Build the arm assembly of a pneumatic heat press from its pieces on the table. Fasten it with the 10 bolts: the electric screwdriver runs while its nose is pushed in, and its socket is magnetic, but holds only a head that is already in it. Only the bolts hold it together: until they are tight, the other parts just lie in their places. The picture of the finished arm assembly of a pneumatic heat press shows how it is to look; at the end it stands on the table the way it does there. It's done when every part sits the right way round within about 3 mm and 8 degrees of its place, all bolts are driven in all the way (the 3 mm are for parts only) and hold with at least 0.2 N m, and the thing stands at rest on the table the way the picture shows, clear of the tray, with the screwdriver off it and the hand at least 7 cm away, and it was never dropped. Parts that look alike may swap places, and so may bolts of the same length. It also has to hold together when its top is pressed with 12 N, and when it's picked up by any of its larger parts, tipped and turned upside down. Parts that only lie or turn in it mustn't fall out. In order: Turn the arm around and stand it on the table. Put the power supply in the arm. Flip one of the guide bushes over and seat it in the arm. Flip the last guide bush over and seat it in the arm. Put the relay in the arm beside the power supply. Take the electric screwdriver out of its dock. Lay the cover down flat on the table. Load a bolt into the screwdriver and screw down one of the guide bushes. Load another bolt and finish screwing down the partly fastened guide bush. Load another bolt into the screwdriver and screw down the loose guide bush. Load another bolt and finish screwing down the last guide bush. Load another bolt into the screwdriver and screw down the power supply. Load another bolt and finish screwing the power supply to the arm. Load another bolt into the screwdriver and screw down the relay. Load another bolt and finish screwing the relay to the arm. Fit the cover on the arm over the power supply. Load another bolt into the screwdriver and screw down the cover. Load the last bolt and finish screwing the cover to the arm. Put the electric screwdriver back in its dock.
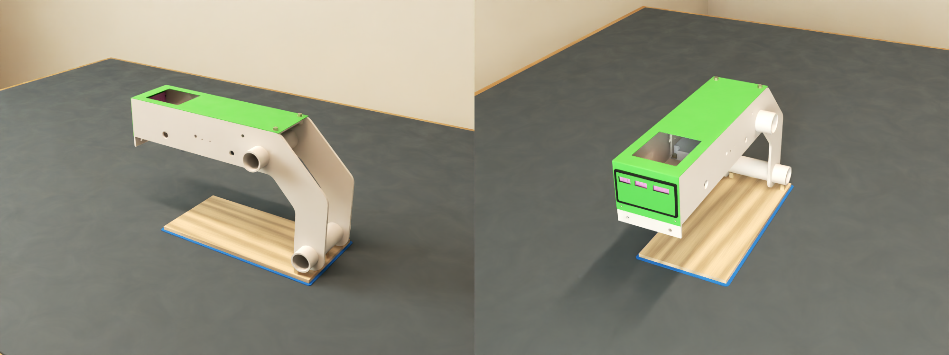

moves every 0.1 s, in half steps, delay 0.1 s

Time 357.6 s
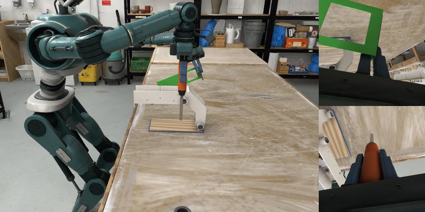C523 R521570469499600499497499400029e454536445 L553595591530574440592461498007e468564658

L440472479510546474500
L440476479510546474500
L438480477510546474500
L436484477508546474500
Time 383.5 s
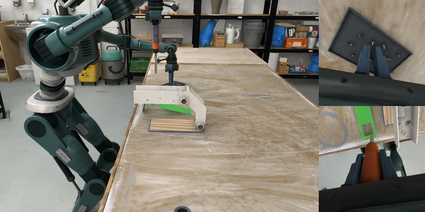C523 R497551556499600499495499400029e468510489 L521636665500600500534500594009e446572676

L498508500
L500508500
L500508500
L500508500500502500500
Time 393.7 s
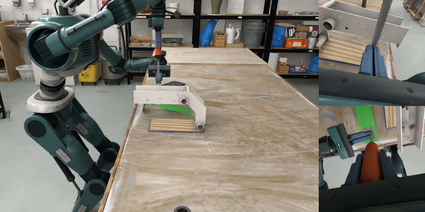C523 R500559557499600499497499400029e470514490 L499600557495524403400500505002e443604653

R500500502502452500500
R498502502502444500500
R498502500502440500500
R498500500502438500500
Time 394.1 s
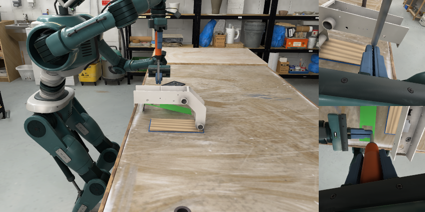C523 R500559557500600499537499407029e471516490 L499600557495524403400500505002e443604653

R500498500502440502500
R502500500500440502500e504504500
R502500502500438500500 Le496504494
R500500502502438500500
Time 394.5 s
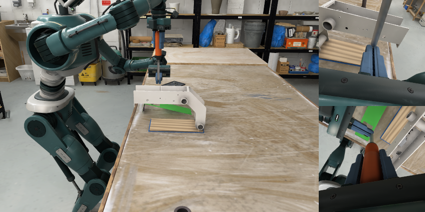C523 R501559557500600499574499433029e472518490 L499600557496524403400500505001e442604652

R500500502502440500500
R498498500502440500500
R498500500502438500500
R498500500502440502500
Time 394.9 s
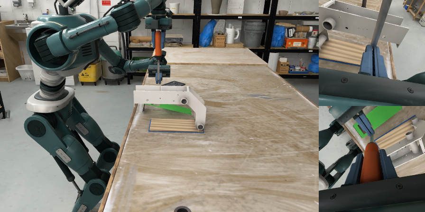C523 R500559558500600499596499471029e473520490 L499600557496524403400500505001e442605652

R500500500502446502500
R500500502500458500500 L500498500
R498500502500472500500
hold
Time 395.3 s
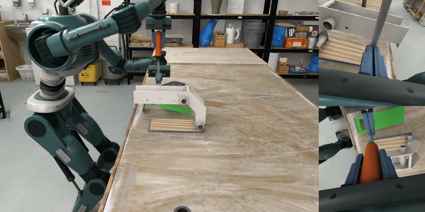C523 R500559558500600499600500503029e473522490 L499600557495524403400500505002e442604652

hold
hold
R500500500
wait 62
L500500500500500500514
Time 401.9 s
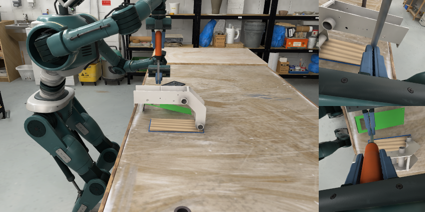C523 R500559558500600499600500504029e473522490 L499600557495524403400500505002e442604652

L500500500500500500508
hold
R500494500e496490498
R500486498500502500500
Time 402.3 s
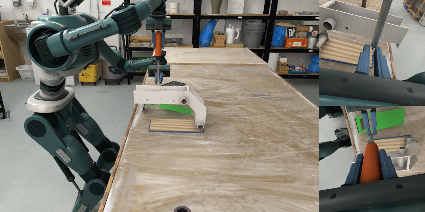C523 R500559558500600499600500504029e473521490 L499600557495524403400500505009e442604652

R500474494500514500500e488468496 L500500504
R498466488500526500500 L500502510
R496462480500542500500 L502504522502498504500
R494464472500554500500 L504510536504496510500
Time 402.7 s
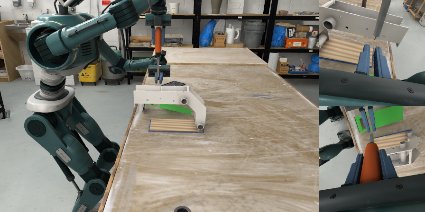C523 R500553555500600499599500486029e471516488 L500601559496525403400499504009e442604653

R494468462500564500500 L505512552512494520500
R494474454500568498500e476476462 L507516562518490530500
R495480450500570500500 L509518568524484540500
R493484448500570500500 L509518568529480548500
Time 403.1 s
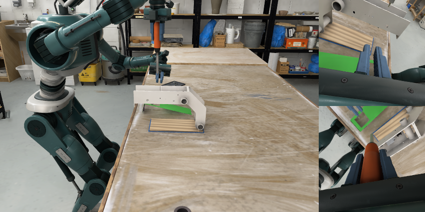C523 R499548546500600500581500441029e466511481 L501604572497535406403478495009e440599661

R493488446500570500500 L511518570531476552500
R491494446500570500500 L511520570531474552500
R491502446500570500500 L511520572533470550500
R491510448500570500500 L513520574533466550500
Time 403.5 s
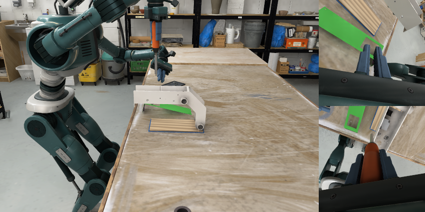C523 R497547534500600500541500409029e461510470 L503607587497555416420448469009e441589670

R492520458500564500500e476496462 L513520572532464546500
R494530468500556500500 L511520570532462544500
R496544478498542500500 L511518570532458542500
R500558486498528500500 L511518572532456540500
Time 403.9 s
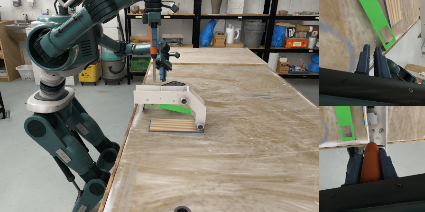C523 R496554527501600500501500400029e458510463 L505611602498572430453437437009e442581675

R500560494500514500500 L513520572532454538500
R500554498 L515520574532452536500
R500540500 L515518574532450532500
R500526500 L513518574532450528500
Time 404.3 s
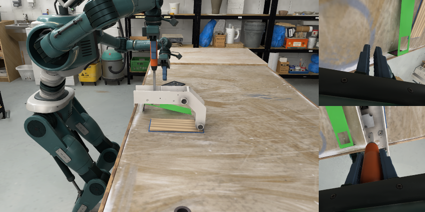C523 R496565526501600500495500400029e459515461 L508615617498585447495447415009e442576677

R498512500 L513520574532448526500
L513522574532446524500
L515524572532444520500
L515526572532442516500
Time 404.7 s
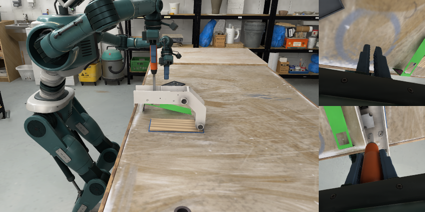C523 R496567526501600500495500400029e459516460 L511620632499595468538471412009e443573678

L515526572532442514500
L511530568530442510500
L509536560528444506500
L507544552526450504500
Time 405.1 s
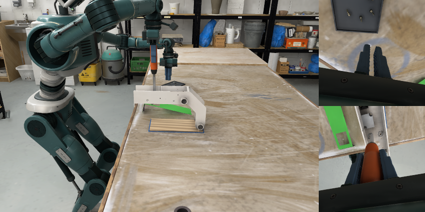C523 R496567526501600500495500400029e459516460 L515626646500599489573492432009e444573677

L506544538520462502500
L502540522512476502500
L500530510506488500500
L500520502
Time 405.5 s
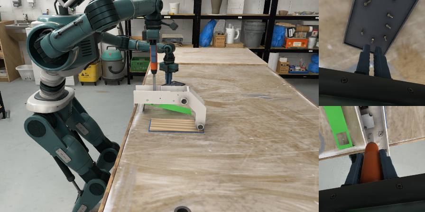C523 R496567526501600500495500400029e459516460 L516635652500600499585500448009e444575676

L500510500502500500500
hold
hold
hold
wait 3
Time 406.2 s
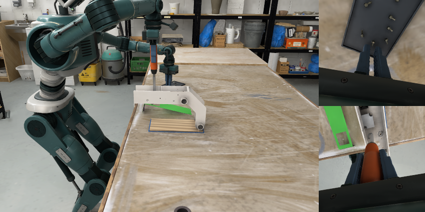C523 R496567526501600500495500400029e459516460 L516636652499600500585500448009e445575676

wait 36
R500502502 L500502500
R500504502 L500504498
R500506502 L500508498
R498506502 L498508500
R498506502 L498508500500500498500
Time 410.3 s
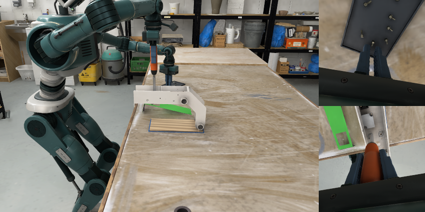C523 R496568526501600500495500400029e459516461 L516637651499600500585500448009e445576676

R500504502 L500508500
L500508500
L500508502
R498498502 L500506502
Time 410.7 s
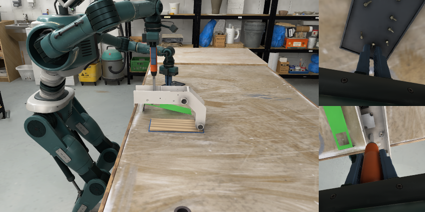C523 R496569527501600500495500400029e460516461 L515639652500600500586500448009e444576676

L500504500
R498498500
hold
R500498498
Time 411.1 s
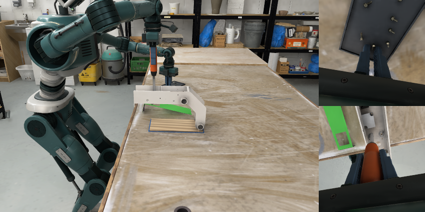C523 R495569527501600499495499400029e460516461 L515639652500600500586500448009e444576676

R502498498
hold
R502500500
R500500500
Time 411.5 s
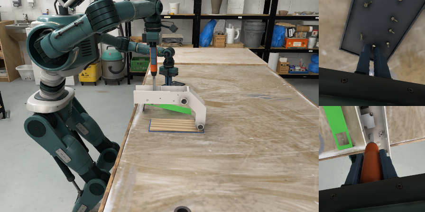C523 R496569526501600500495500400029e460517461 L515639652500600500585500448009e444576675

R498500500
R498500500
hold
hold
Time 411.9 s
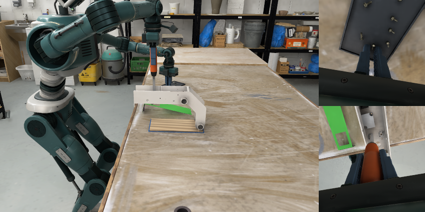C523 R495570526501600500495500400029e460517460 L515639652500600500585500448009e444576675

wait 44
R502500500
R502504500
R500506500 L500500500500500500491
R500510500
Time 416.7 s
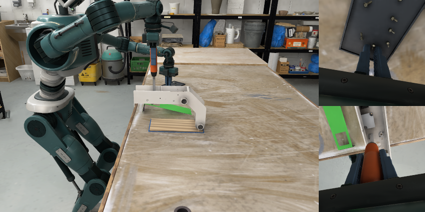C523 R496570526501600500495500400029e460517460 L515639652500600500585500448005e444576675

R500512502
R500512502
R498512500
R500512500
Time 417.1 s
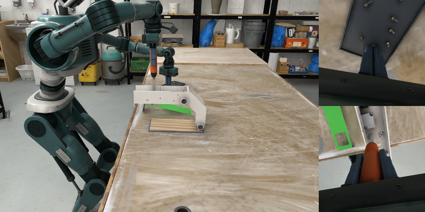C523 R495571527501600499495499400029e460517461 L515639652500600500585500448001e444576675

R500512500 L500498500
L500488498498502500500
L500474496496504500500
R500512500 L500460486492514500500
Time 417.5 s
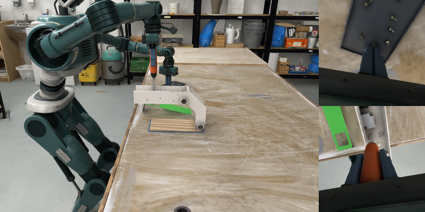C523 R495571527501600499495499400029e460517461 L515637651501600498585499447002e444576676

L498452474488526500500
R500512500 L496452456480540498500
R500514500 L493452440474552494500
L489458428470558492500
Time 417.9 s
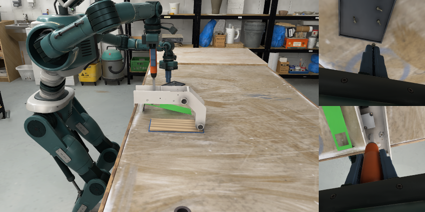C523 R495571527501600499495499400029e460517461 L514626643501599485567488427002e444573677

R502514500 L487462422468560490500
R502516500 L487468420468560486500
L487472420468558482500
R500516500 L489474420466558478500
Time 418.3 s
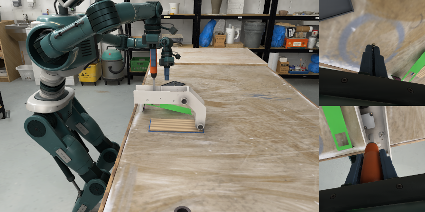C523 R495571527501600499495499400029e460517461 L511619626500593463528465411002e443574677

L489474420466556476500
R500516500 L487476420468554472500
L483476418468552470500
L481478416466550466500
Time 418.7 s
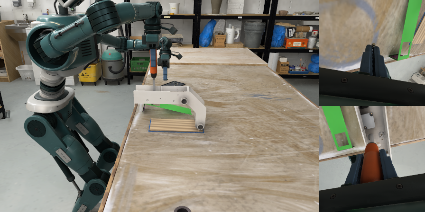C523 R495571527501600499495499400029e460517461 L507614610498582443483443419002e443578676

L485478418466548464500
L487478420466546460500
L489478418466544458500
L489478418466540454500
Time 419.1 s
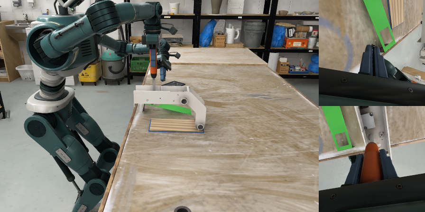C523 R495572527501600499495499400029e460517461 L504609592497566425442438447002e443584672

L489476420469538452500
L487478420469536450500
L489482422467532450500
L489482422467528448500
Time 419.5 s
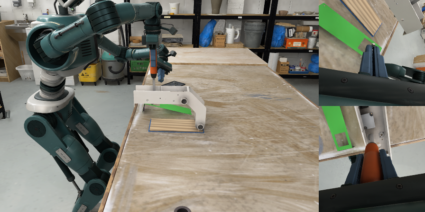C523 R495572527501600499495499400029e460517461 L501605576496548412412456480002e443593665

L491482422467526448500
L493484430469522450500
L495486440472516456500
L496488456480510468500
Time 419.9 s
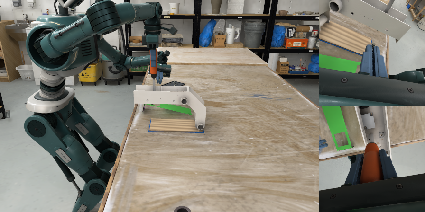C523 R495572527501600499496499400029e460518461 L500601561495528404401489501002e443602656

L496494470488506480500
L498498486494502490500
L500500496498500496500
hold
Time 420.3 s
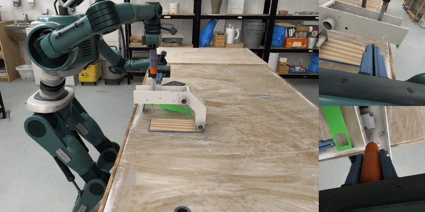C523 R495572527501600499495499400029e460518461 L499601557496523403400499504002e443604652

hold
hold
hold
hold
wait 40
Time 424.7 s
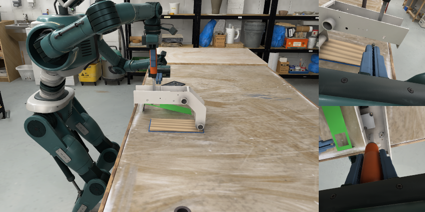C523 R495572527501600499495499400029e460518461 L500601557496523403400499504002e443604653

hold
hold
R500506502
R500498502
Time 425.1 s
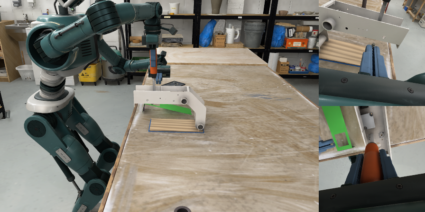C523 R495572527501600499495499400029e460517461 L500601557496523403400499504002e443604653

R500486500
R500470500e494484502
R500446502
R500430508500500500500
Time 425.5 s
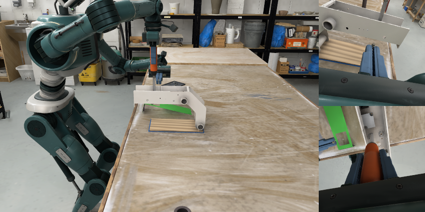C523 R496565527501600500495500400029e459514461 L500600557496523403400499504002e443604653

R504426516
R508430530
R507440552498500502500
R507454570
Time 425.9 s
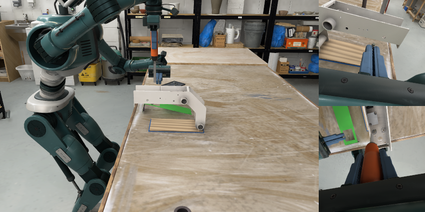C523 R497551533500600499495499400029e460508469 L500601556496523403400499504002e443604653

R507474586
R507496586
R507514580e517496570
R507528566
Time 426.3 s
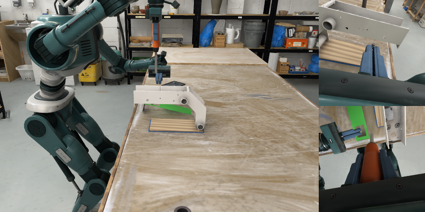C523 R498549551499600498495498400029e465506486 L500601557496523403400499504002e443604653

R506534544
R504534522
R502524508
R498512502
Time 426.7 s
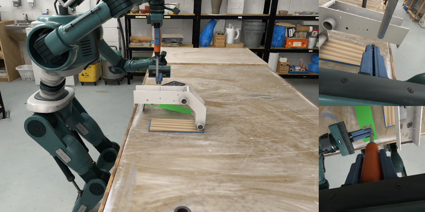C523 R499556557499600499495499400029e467508490 L500601557496523403400499504002e443604653

hold
hold
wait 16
R502500500
R504504498
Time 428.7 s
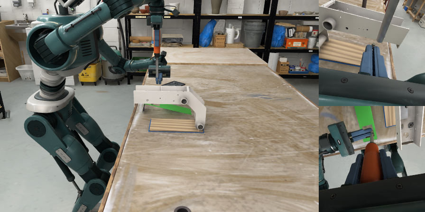C523 R499556557499600499495499400029e467508490 L500601557496523403400499504002e443604653

R508506498
R510508498
R508510498500496500500
R504508500500490500500
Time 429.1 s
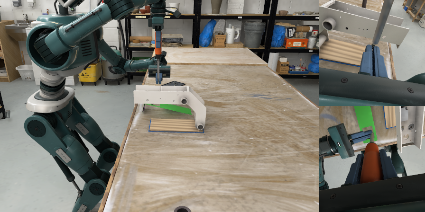C523 R501559557499600499496499400029e468510490 L500601557496523403400499504002e443604653

R502504500500478500500
R500502502500460500500
R498502502500448498500
R498500500500444498500
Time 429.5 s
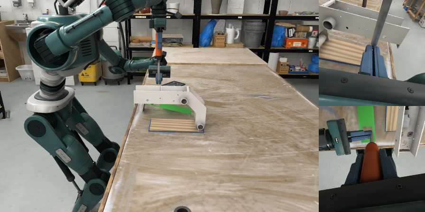C523 R501559557500600498522498403029e469512490 L500601557496523403400499504002e443604653

R498498498502442500500
R500500498502442500500
R502500498502442500500
R502500500500442500500
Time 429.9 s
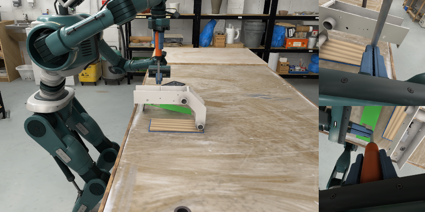C523 R501560557500600499561499421029e470514489 L500601557496523403400499504001e443604653

R502500502500442500500
R500500504500442500500
R500498502502442500500
R498498502502442500500e502504498
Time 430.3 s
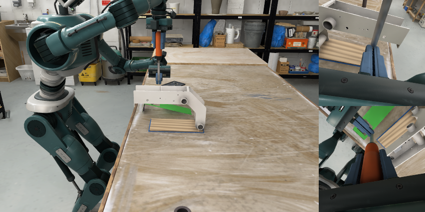C523 R501560557500600498588500453029e471517490 L500601557496523403400499504001e443604653

R498500500502442500500
R498500500502442500500
R500500500502448500500
R500500500500460500500
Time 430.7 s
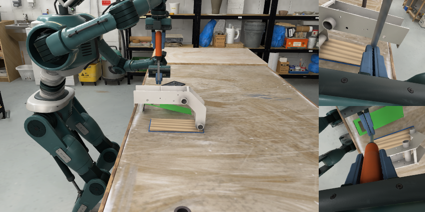C523 R501560558500600499600500492029e472518490 L500601557496523403400499504001e443604653

R500500500500474500500
hold
hold
R500500500
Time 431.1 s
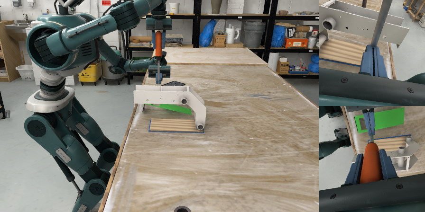C523 R501560558500600499600500504029e472519490 L500601557496523403400499504001e443604653

hold
hold
hold
hold
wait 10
